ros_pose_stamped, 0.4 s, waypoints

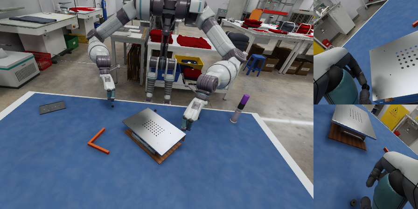R 517 -329 835, 0 -1 -100, 92 40 0, 14, tips 25 34 133, 26 82 136, 9 54 92. L 791 156 904, 0 0 -100, -92 39 0, 2, tips 24 -40 133, 27 -72 135, 9 -55 81. Base. Camera 1365 -19 1461, -80 1 -60, -6 99 10
right_pose: {position: {x: 0.5171, y: -0.3285, z: 0.8350}, orientation: {x: 0.547, y: 0.837, z: -0.001, w: 0.004}}
right_gripper: {position: 0.0139}
right_thumb: {thumb_x: 0.0246, thumb_y: 0.0338, thumb_z: 0.1330}
right_index: {index_x: 0.0257, index_y: 0.0821, index_z: 0.1355}
right_middle: {middle_x: 0.0087, middle_y: 0.0540, middle_z: 0.0923}
left_pose: {position: {x: 0.7906, y: 0.1557, z: 0.9035}, orientation: {x: 0.550, y: -0.835, z: 0.000, w: 0.002}}
left_gripper: {position: 0.0024}
left_thumb: {thumb_x: 0.0238, thumb_y: -0.0403, thumb_z: 0.1325}
left_index: {index_x: 0.0270, index_y: -0.0715, index_z: 0.1348}
left_middle: {middle_x: 0.0088, middle_y: -0.0548, middle_z: 0.0811}
base: {forward: 0.0000, left: 0.0000, turn_left: 0.000}

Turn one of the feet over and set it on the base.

right_pose: {position: {x: 0.5165, y: -0.3285, z: 0.8340}, orientation: {x: 0.547, y: 0.837, z: -0.002, w: 0.003}}
right_gripper: {position: 0.0140}
right_thumb: {thumb_x: 0.0246, thumb_y: 0.0336, thumb_z: 0.1329}
right_index: {index_x: 0.0257, index_y: 0.0821, index_z: 0.1356}
right_middle: {middle_x: 0.0088, middle_y: 0.0538, middle_z: 0.0921}
left_pose: {position: {x: 0.7888, y: 0.1564, z: 0.8621}, orientation: {x: 0.550, y: -0.835, z: 0.000, w: 0.002}}
left_gripper: {position: 0.0003}
left_thumb: {thumb_x: 0.0243, thumb_y: -0.0437, thumb_z: 0.1315}
left_index: {index_x: 0.0280, index_y: -0.0695, index_z: 0.1337}
left_middle: {middle_x: 0.0088, middle_y: -0.0548, middle_z: 0.0810}
base: {forward: 0.0000, left: -0.0001, turn_left: 0.000}
